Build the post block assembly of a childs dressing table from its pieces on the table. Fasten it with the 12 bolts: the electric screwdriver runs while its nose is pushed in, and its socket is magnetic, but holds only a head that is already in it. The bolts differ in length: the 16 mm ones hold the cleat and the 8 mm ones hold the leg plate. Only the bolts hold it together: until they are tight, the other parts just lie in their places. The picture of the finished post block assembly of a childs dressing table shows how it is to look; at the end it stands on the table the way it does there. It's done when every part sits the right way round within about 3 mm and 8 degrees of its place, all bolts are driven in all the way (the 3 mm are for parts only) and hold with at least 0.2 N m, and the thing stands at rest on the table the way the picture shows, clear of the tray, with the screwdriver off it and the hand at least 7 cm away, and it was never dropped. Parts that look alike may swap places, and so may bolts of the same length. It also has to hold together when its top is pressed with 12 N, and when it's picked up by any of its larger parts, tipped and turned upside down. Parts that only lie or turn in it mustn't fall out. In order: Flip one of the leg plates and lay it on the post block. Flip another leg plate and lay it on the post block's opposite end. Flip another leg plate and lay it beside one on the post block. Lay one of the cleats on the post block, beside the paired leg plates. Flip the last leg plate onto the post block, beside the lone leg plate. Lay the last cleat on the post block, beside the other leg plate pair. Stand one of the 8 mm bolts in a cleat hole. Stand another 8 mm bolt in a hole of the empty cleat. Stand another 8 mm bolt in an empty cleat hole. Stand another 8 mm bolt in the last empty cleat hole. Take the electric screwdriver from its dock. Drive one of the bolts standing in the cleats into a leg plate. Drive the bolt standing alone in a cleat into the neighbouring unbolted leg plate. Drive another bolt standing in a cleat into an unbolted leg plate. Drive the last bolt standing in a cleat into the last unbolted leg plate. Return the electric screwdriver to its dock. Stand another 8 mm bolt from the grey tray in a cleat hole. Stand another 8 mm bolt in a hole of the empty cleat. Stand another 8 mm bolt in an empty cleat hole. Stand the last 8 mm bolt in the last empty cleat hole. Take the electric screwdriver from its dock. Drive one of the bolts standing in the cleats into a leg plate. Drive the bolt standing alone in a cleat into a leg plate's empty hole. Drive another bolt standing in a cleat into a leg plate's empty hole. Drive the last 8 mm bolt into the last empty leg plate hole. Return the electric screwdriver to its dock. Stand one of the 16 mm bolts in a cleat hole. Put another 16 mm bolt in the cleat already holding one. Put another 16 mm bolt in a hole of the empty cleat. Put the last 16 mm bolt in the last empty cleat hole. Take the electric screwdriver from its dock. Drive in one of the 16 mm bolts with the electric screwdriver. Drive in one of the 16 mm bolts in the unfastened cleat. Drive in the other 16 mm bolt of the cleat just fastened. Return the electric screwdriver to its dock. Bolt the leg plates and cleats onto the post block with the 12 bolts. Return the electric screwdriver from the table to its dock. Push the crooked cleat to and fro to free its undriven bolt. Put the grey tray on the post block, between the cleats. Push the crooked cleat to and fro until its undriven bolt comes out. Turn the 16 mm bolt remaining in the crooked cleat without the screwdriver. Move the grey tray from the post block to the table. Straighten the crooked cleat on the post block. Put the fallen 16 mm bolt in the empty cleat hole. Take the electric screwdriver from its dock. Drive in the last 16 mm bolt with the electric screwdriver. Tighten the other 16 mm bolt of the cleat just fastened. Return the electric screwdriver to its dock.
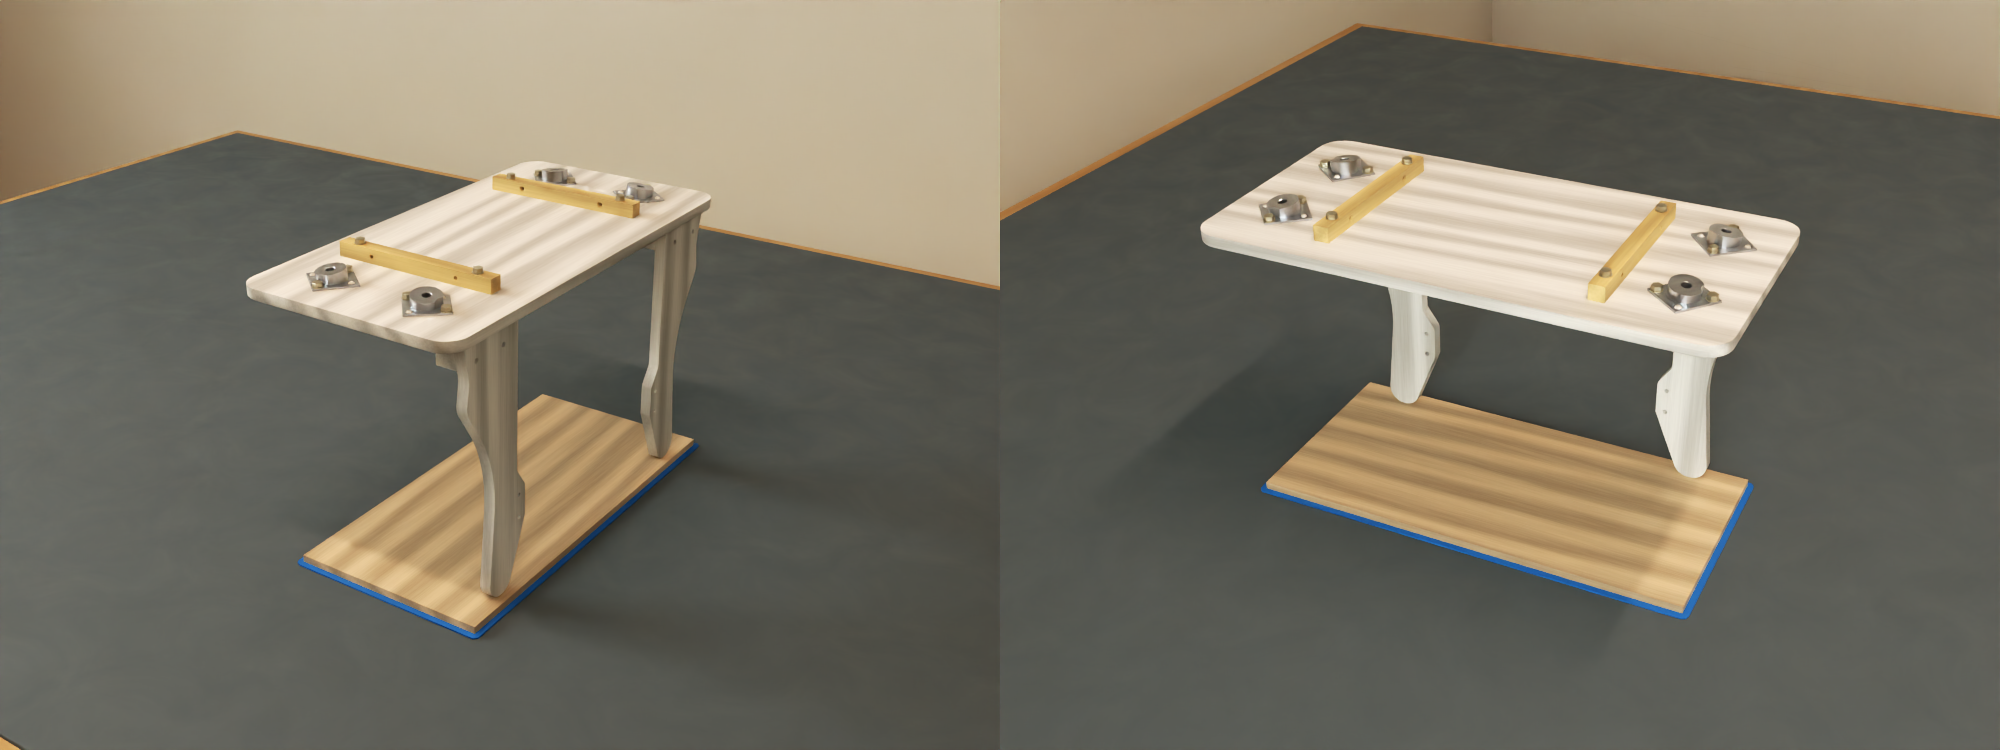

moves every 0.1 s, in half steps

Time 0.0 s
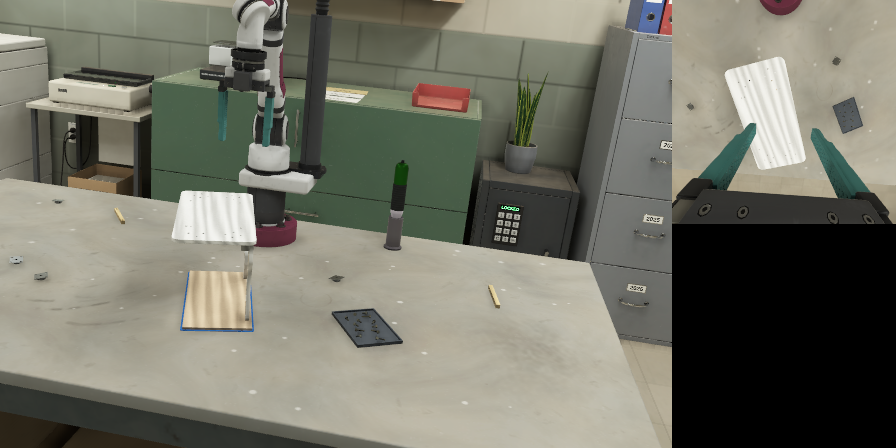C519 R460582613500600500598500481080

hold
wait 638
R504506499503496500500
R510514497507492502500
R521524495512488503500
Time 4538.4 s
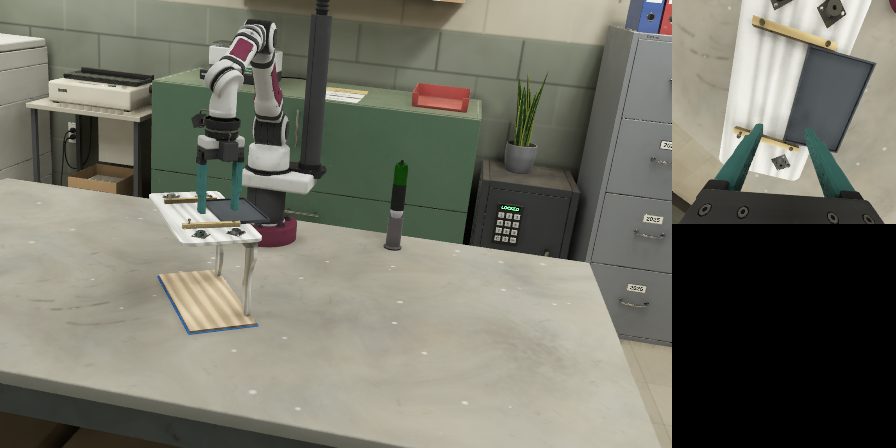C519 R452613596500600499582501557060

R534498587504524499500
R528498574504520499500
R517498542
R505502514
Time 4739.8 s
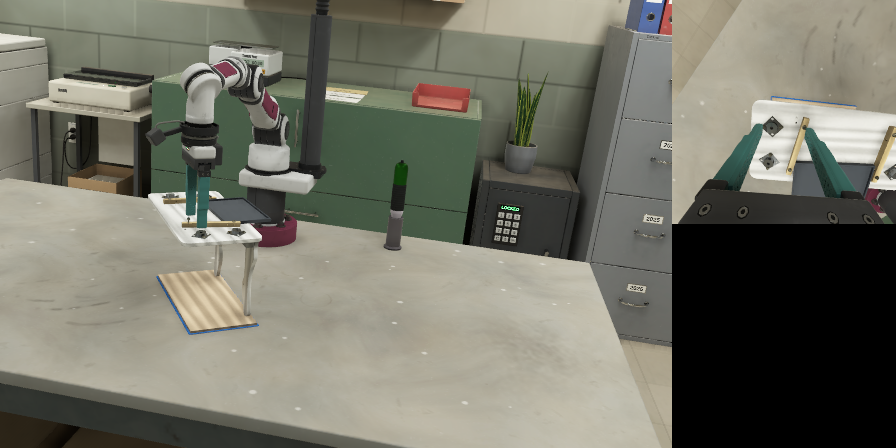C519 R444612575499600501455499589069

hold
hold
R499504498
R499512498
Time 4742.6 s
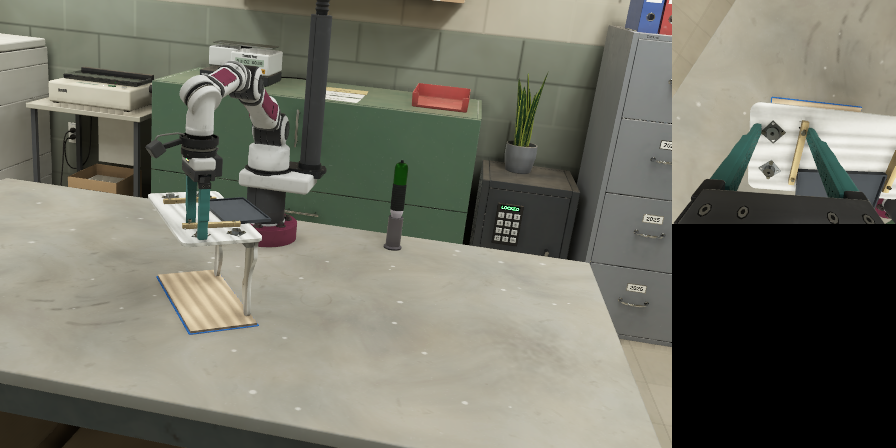C519 R444618574499600501455499589065

hold
hold
hold
hold
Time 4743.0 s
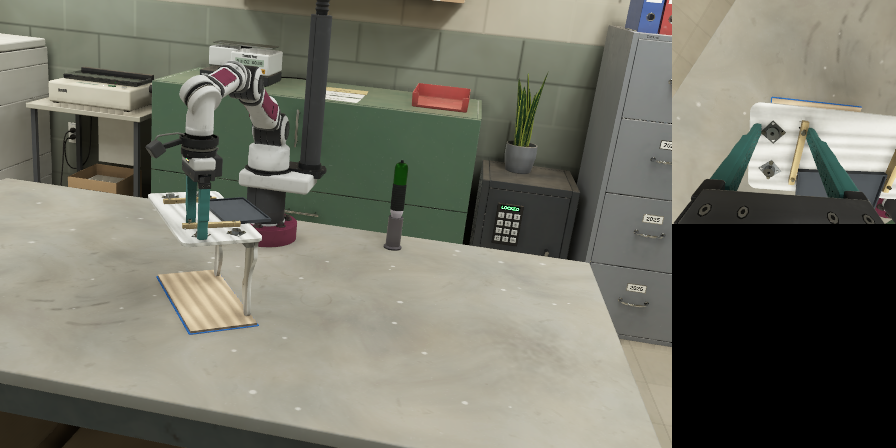C519 R444618574499600501455499589065

R500502497
hold
hold
hold
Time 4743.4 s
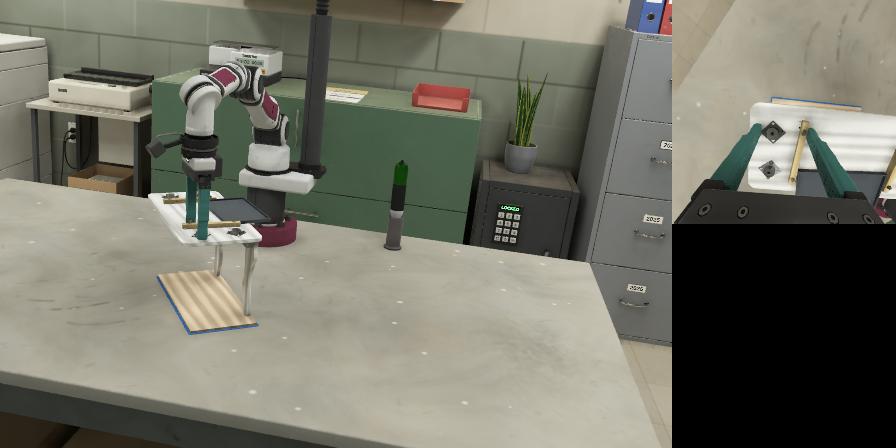C519 R444618574499600501455499589065

hold
hold
R500502497500498500514
R500502497500498500511
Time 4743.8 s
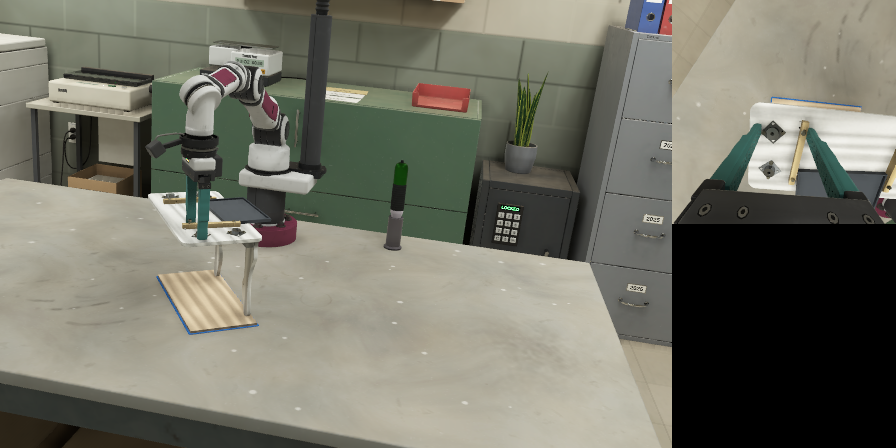C519 R444618574499600501455499589065

hold
hold
hold
hold
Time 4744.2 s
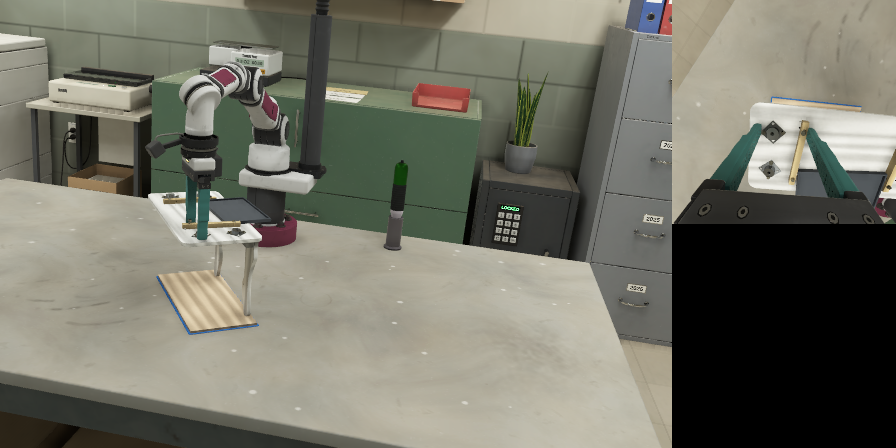C519 R444618574500600501455499590065

hold
hold
R499496498
R500488500
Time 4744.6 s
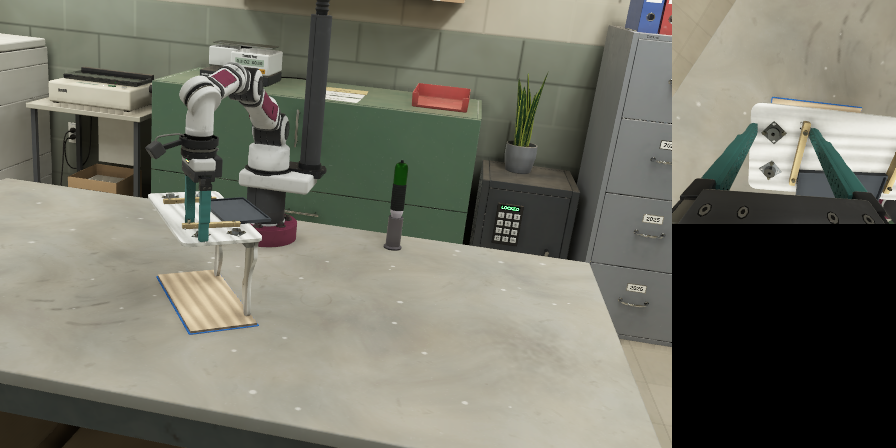C519 R444618574499600501455499589076

R500480500
R500476500
R498478501500510500500
R498488501500550500500
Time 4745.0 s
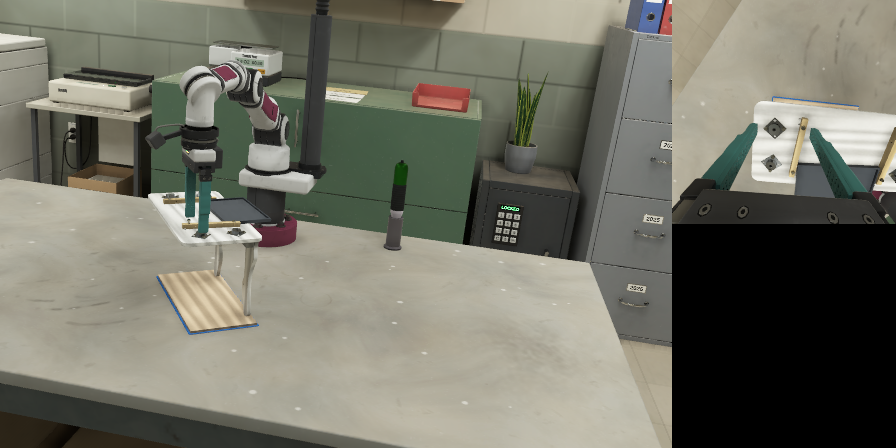C519 R444613574499600501457499590076

R500496500500590500484
R501500502500610500500
R501500502500612500500
R500500500500612500500
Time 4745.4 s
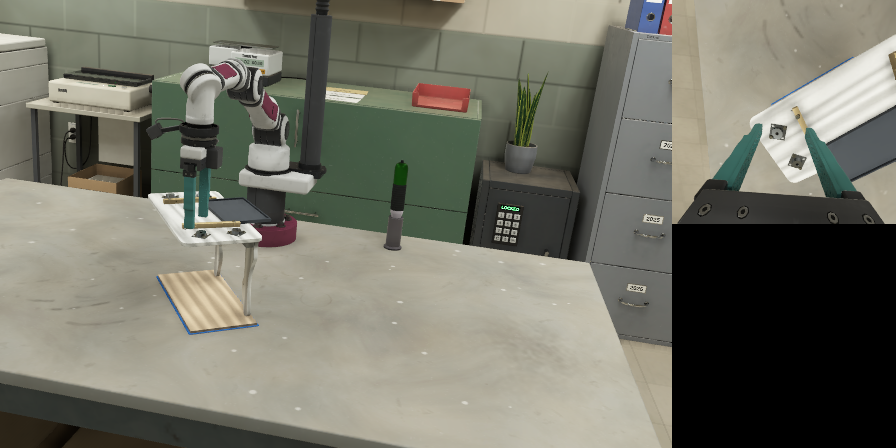C519 R444613574500600501517500598062

R503500508500604500500
R514500532500570500500
R526500558502538499500
R533500578502522499500
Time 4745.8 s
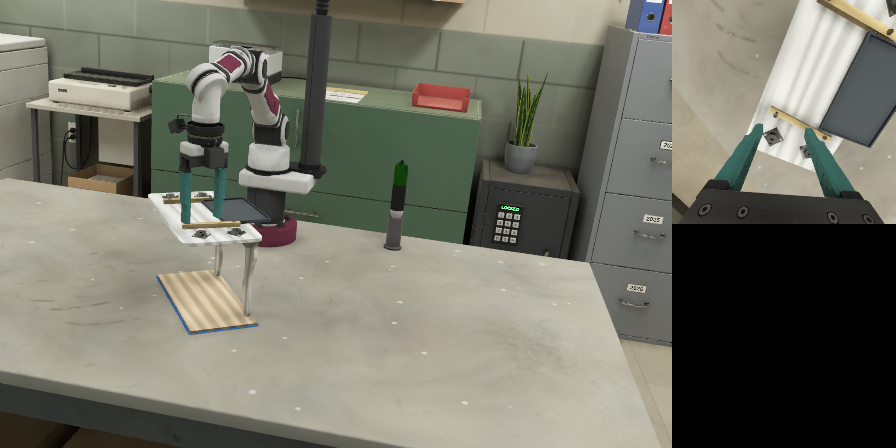C519 R446613580500600500573500569060

R533498585502520499500
R533498588503522500500
R534498589503522500500
R536498588503522500500
